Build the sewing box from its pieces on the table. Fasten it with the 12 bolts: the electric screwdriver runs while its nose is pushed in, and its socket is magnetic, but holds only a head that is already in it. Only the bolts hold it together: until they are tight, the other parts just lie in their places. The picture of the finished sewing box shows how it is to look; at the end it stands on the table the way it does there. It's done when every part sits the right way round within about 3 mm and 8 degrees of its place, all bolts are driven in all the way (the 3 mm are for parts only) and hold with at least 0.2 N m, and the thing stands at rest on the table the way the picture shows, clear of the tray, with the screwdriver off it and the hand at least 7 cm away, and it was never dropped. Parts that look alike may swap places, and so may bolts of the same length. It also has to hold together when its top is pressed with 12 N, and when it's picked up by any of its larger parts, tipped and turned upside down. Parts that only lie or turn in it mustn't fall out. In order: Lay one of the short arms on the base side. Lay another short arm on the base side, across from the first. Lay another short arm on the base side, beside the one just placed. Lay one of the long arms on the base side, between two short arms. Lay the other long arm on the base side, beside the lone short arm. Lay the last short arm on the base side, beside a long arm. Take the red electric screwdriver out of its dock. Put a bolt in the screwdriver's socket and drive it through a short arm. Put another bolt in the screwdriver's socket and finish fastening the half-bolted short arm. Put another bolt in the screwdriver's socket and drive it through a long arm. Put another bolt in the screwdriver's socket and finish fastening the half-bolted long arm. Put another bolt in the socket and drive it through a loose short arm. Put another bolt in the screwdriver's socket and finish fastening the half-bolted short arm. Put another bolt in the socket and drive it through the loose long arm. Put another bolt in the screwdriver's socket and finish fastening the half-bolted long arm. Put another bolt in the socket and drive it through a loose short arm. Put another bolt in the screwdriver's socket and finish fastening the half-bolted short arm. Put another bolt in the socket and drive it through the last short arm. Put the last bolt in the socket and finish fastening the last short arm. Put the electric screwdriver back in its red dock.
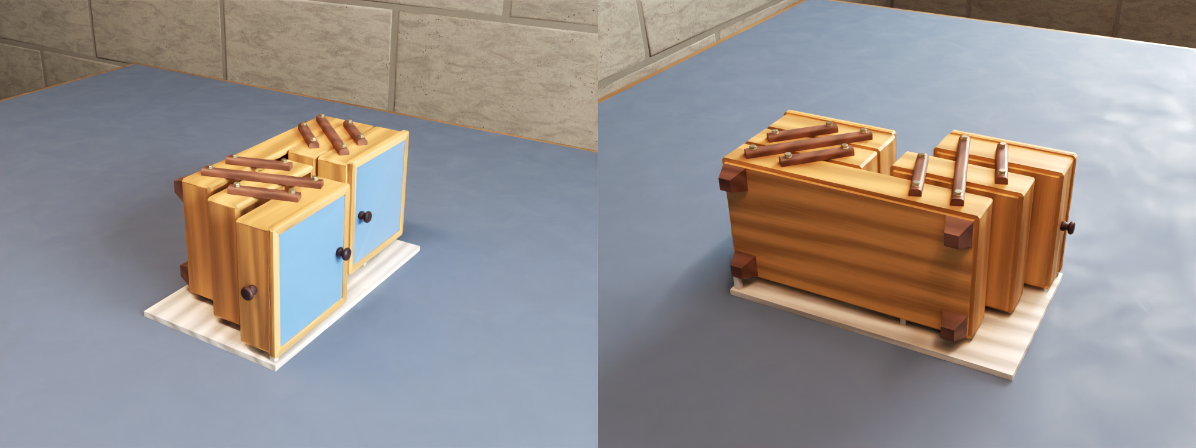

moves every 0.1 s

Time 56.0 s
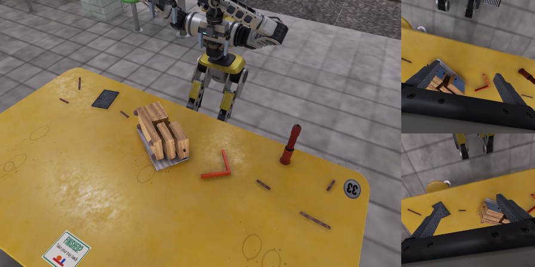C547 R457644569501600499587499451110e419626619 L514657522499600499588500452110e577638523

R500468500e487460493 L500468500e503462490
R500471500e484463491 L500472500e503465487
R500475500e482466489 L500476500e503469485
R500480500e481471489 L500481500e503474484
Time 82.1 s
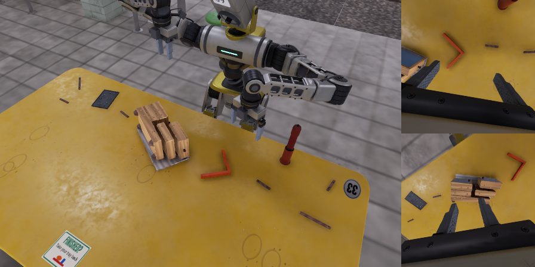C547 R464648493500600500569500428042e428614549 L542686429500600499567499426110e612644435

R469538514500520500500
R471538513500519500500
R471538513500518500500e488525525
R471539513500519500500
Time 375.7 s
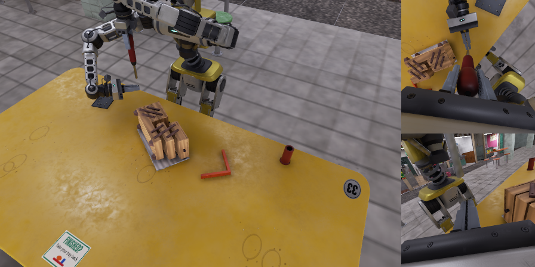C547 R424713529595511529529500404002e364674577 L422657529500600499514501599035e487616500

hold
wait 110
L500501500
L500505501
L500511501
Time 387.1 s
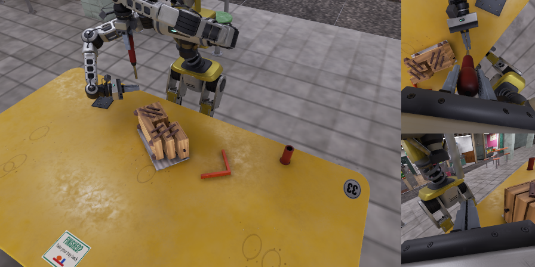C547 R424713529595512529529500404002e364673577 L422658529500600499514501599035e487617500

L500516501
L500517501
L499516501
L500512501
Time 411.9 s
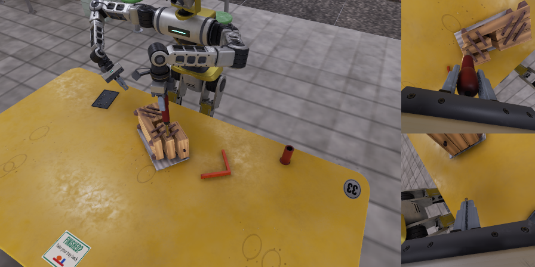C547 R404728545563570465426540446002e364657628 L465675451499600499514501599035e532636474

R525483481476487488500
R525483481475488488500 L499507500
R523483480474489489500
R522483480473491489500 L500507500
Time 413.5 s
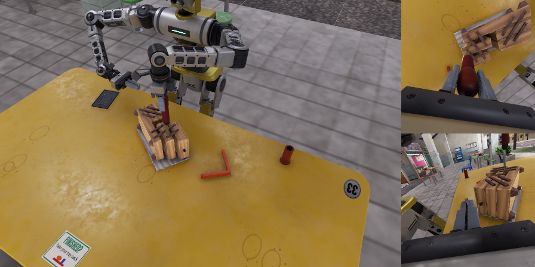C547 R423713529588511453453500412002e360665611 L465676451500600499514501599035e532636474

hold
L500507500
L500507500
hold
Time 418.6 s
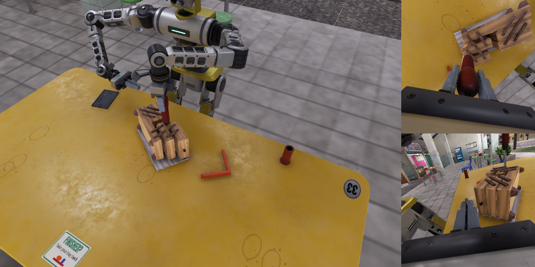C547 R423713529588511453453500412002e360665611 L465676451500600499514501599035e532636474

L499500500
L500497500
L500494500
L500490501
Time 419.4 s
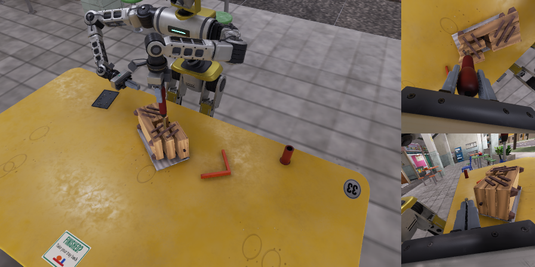C547 R423713529588511453453500412002e360665611 L462668456499600500514500599035e530631475

L482488536
L479490539
L478492541
L477493542
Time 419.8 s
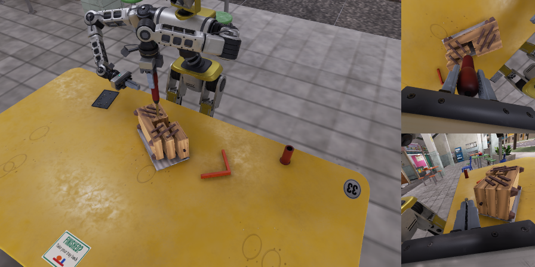C547 R423714529588511453453500412002e360665611 L453664473499600500514500599035e524628477

L476493542
L476492543
L477492543
L478491544
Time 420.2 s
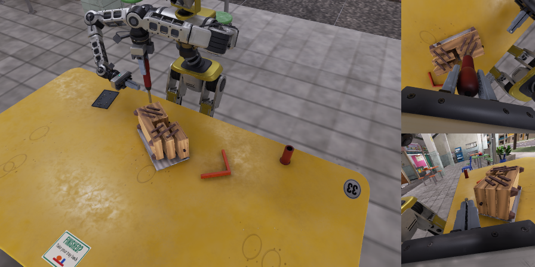C547 R423713529588511453453500412002e360665611 L443661491499600500514500599035e514624480

L478491544e474486515
L477491544
L477492543
L477492542
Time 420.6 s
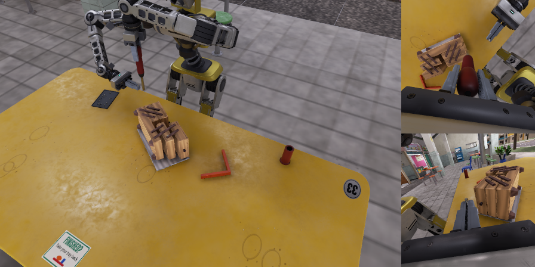C547 R423714529588511453453500412002e360665611 L433658510499600500514500599035e502619487

L478493542
L479493541
L482497535
L486500526
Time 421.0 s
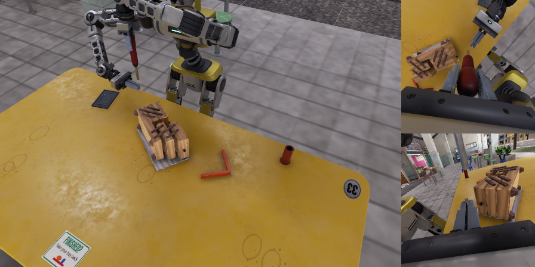C547 R423713529588511453453500412002e360665611 L425656526499600500514501599035e491616496

L492501515
L496501506
L498501502
hold
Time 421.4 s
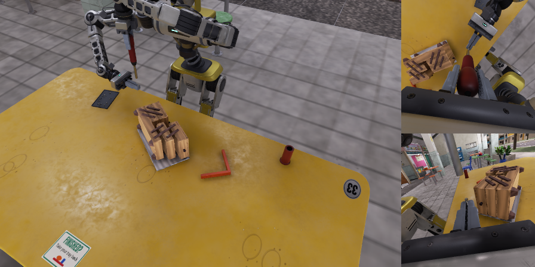C547 R423714529588511453453500412002e360665611 L423657529499600500514500599035e488616499

L500499500
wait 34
L500502500
L500506500
L500512500
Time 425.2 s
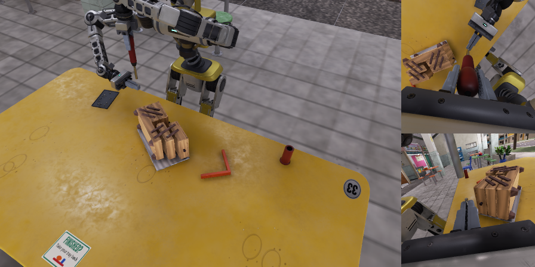C547 R423714529588511453453500412002e360665611 L423658529499600500514500599035e488617498

L500516501
L501518500
L500516500
L500511500
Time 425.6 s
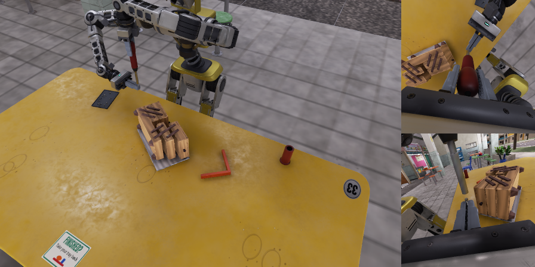C547 R423714529588511453453500412002e360665611 L423666529499600500514500599035e488620496

R500499500 L500507501
L501506501
L501505500
L500507500
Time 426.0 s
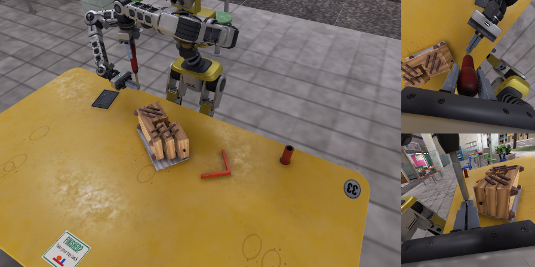C547 R423714529587512453453500412002e360665611 L423668529498600500515500599035e488621496

L500508500
L500508501
L501507501
L500506500
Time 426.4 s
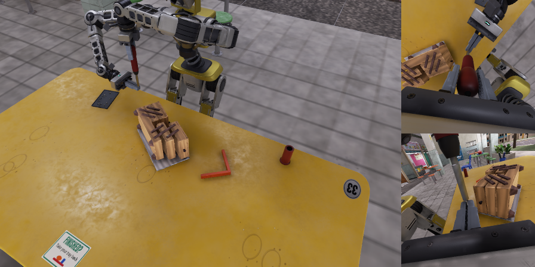C547 R423714529587512453452500412002e360665611 L423670529499600500514500599035e487621495

hold
L500503500
L500501501
L500499501
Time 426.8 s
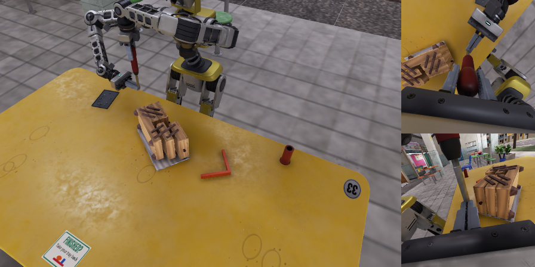C547 R423714529587512453453500412002e360665611 L423670529499600500514500599035e487621495

L500498501
L500499501500500500500
L499499501
hold
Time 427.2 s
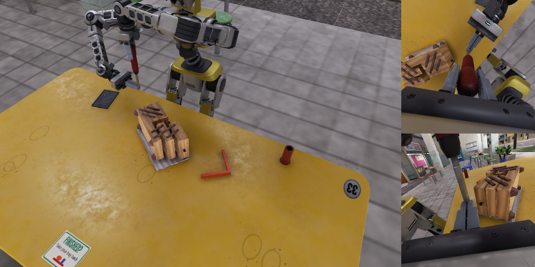C547 R423713529588512453453500412001e360665611 L423669529499600499514501599035e487621496

hold
hold
hold
hold
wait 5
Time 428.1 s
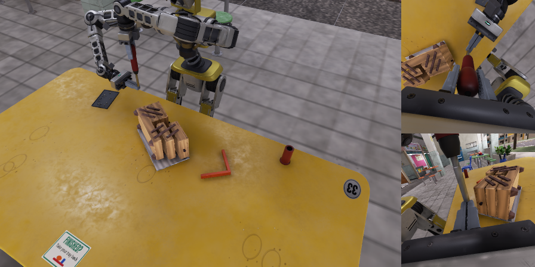C547 R423713529588511453453500412001e360665611 L423669529499600499514501599035e487621496

L500500500
hold
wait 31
R500500500500500500514
R500500500500500500513
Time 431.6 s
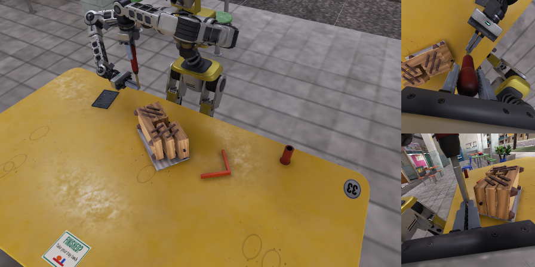C547 R423713529588511453453500412015e360665611 L423669529499600500514501599035e487621496

hold
hold
hold
hold
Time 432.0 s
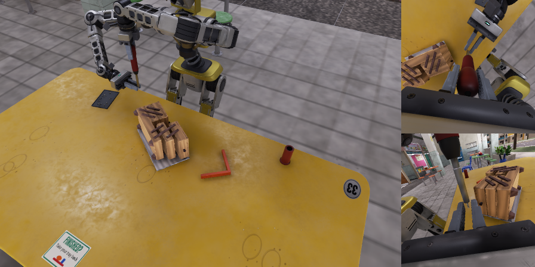C547 R423713529588511453453500412014e360665611 L423669529499600500514500599035e487621496

hold
R498500501 L500497500
R495500503 L500495500
R488501507502500500500 L500492500
R483502510506501501500 L501489498
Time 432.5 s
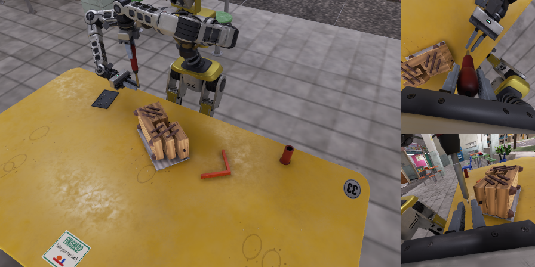C547 R421714530588512453453501412014e360665613 L423668529499600500514500599035e487620496

R480505510512503502500 L506489492
R480508510518504504500 L512491485
R481510509524506505500 L520494475
R483511509527507505500 L526497466
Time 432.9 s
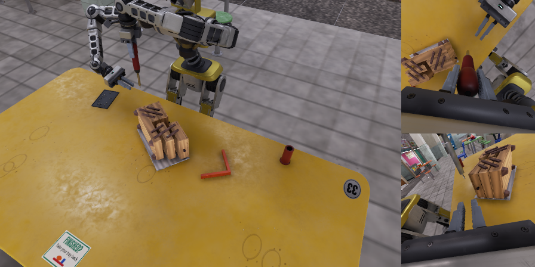C547 R412717534584528453447520418014e361660620 L427664523499600500514501599035e493620492

R483511508529508505500 L530500461
R482511508529509506500 L531501459
R481511509528511506500 L530501459e537504482
R481511511526513507500 L530501460
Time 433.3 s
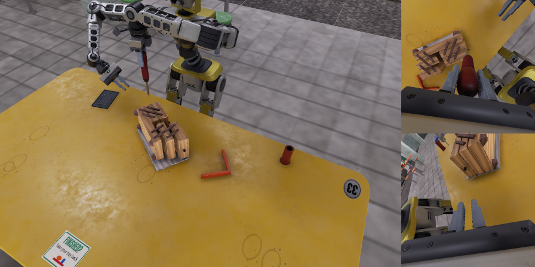C547 R404722538574553459434545440014e363658624 L440665506499600500514500599035e509622483

R481511511525515507500 L531501461
R481511511525516508500 L531501461
R481510510524517508500 L530500460
R481510509523518509500 L530500460
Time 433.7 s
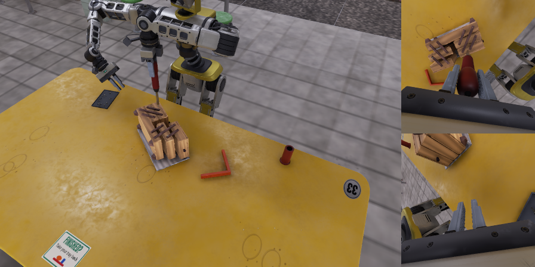C547 R396726543558574467419553475014e364656627 L453666489499600500514500599035e524626478

R481510509522520510500 L530501461
R480510509521521510500 L530501461
R480510510519521510500 L529501460
R480510510518522511494 L528501460
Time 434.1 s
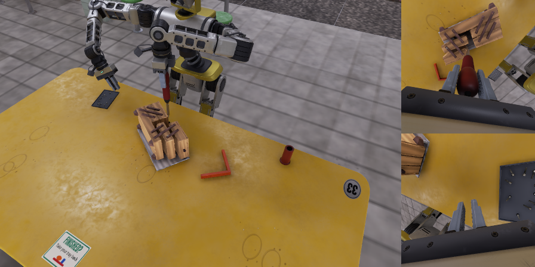C547 R388730547538590478411542516014e364656627 L466666471499600500514500599035e536630476

R480509510516523513500 L525502466e520504501
R479508511514523514500 L520503473
R479509511513523513500 L513503483
R481510510512523513500 L507503492
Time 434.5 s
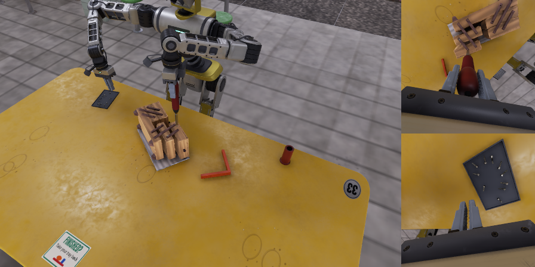C547 R379734551514598490416518552006e363656625 L475668460499600500514500599035e543632476

R485511508510519511500e495497487 L503501497
R489511507507514508500
R493510504504508505500
R497509503502503502500
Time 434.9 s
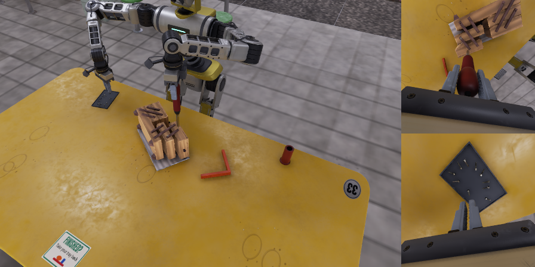C547 R374739554501600499429501570006e361656620 L476669459499600500514500599035e544632476

R499505502501501501500
hold
hold
hold
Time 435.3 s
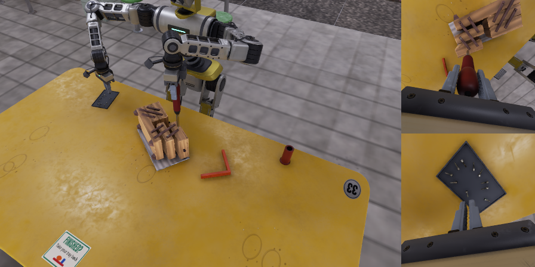C547 R373740555500600500429500571006e361656620 L476669459499600500514500599035e544632476

hold
hold
hold
hold
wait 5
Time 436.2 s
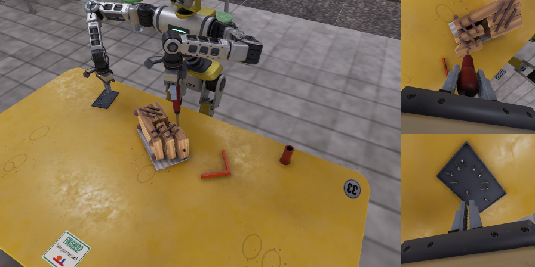C547 R373740555500600500429500571006e361656620 L476669459499600500514500599035e544632476

hold
hold
hold
hold
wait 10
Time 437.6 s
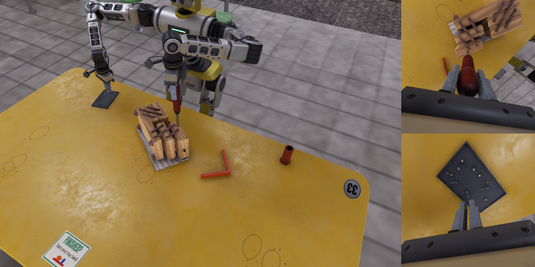C547 R373740555500600500429500571006e361656620 L476669459499600500514500599035e544632476

hold
hold
hold
hold
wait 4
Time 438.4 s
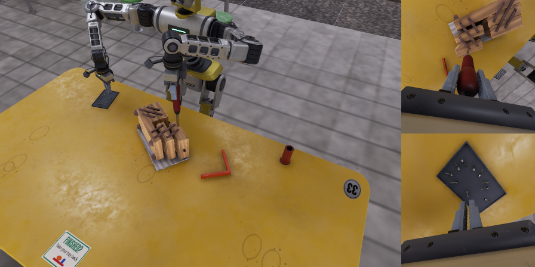C547 R373740555500600500429500571006e361656620 L476669459499600500514500599035e544632476

hold
hold
hold
hold
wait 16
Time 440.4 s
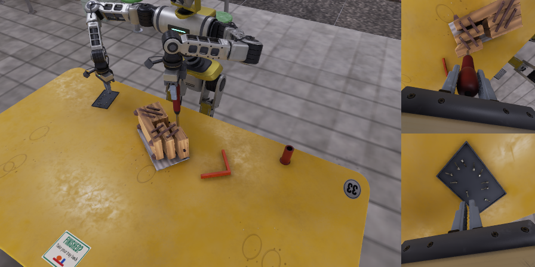C547 R373740555500600500429500571006e361656620 L476669459499600500514500599035e544632476

hold
hold
hold
hold
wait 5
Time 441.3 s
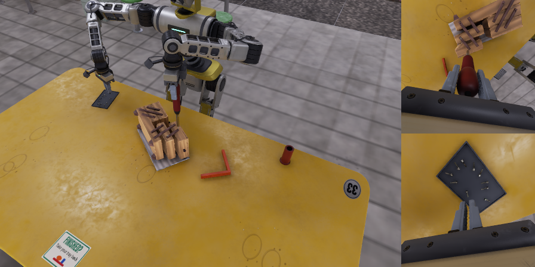C547 R373740555500600500429500571006e361656620 L476669459499600500514500599035e544632476

hold
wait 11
R500503500 L499499501
R500506500 L499500501
R500513500500501500500 L498502502
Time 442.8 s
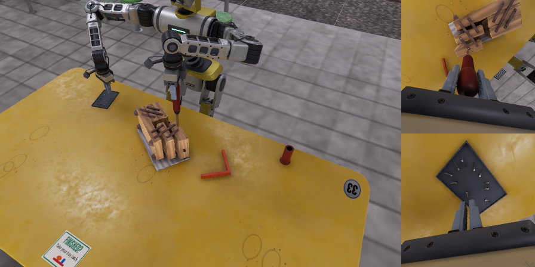C547 R373741555500600500429500571006e361656619 L476669459499600500514500599035e544632476

R501519500500502500500 L497503502
R501520500 L497503501
R500518501500501500500 L498503501
R500513501 L499503501
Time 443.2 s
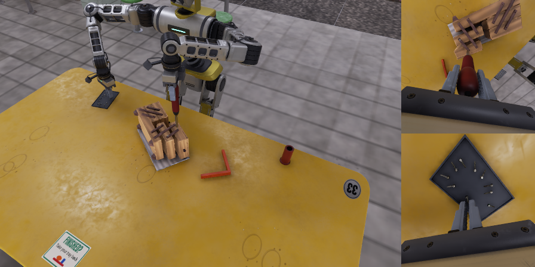C547 R374749555500600500431500572006e360658616 L475671460499600500514500599035e543633476

R499509501 L499502500
R500506501 L499502500
R501505500
R501503499 L500501500
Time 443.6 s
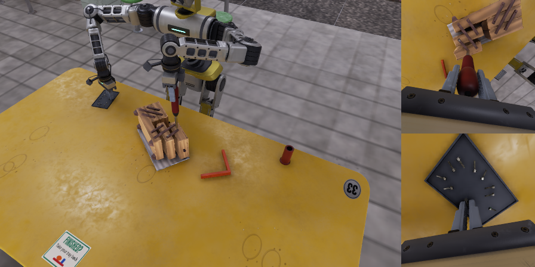C547 R374752555500600500431500572006e360659614 L474672460499600500514500599035e543633475

R500502499500500500494 L500501500
hold
L499503500
hold
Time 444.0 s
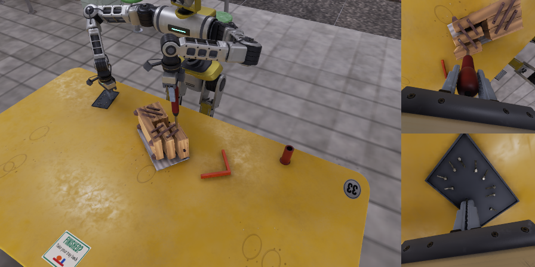C547 R374752555500600500431500572002e360659614 L474672460499600500514500599035e543633475

L500504500
hold
hold
hold
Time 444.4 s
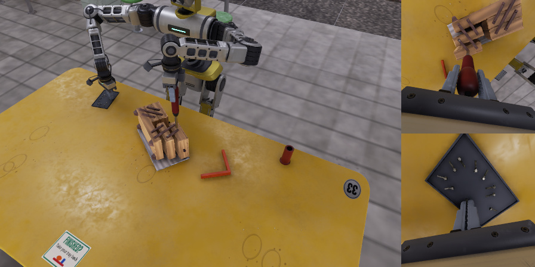C547 R374752555500600500431500572002e360659614 L474672460499600500514501599035e543634475

hold
hold
hold
hold
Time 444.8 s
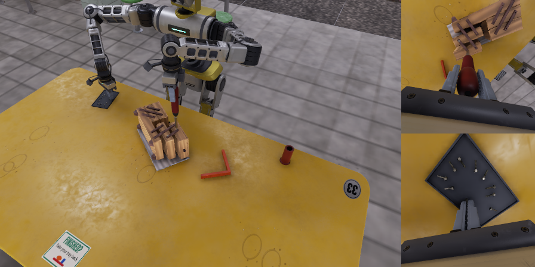C547 R374752555500600500431500572002e360659614 L474672460499600500514500599035e543634475

hold
hold
hold
hold
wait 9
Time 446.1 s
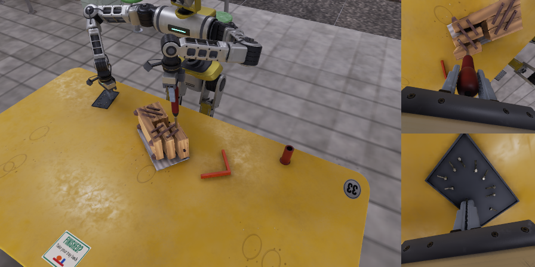C547 R374752555500600500431500572002e360659614 L474672460499600500514500599035e543634475

hold
hold
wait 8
L501501499
L501499499
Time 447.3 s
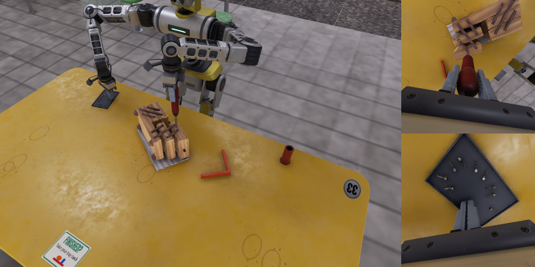C547 R374752555500600500431500572002e360659614 L474672460499600500514500599035e543634475

L501497499
L500497499
L499496499
hold
